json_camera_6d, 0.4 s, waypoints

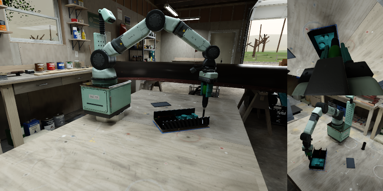R 347 -9 873, -1 96 26, 26 26 -93, 36. Camera 418, 1 -97 -26
{"arm": {"position": [0.347, -0.009, 0.873], "rotation": [0.966, -0.057, 0.250, 0.256, 0.257, -0.932], "gripper": 0.036}}

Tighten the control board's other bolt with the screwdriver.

{"arm": {"position": [0.346, -0.007, 0.874], "rotation": [0.967, -0.057, 0.249, 0.255, 0.255, -0.933], "gripper": 0.001}}
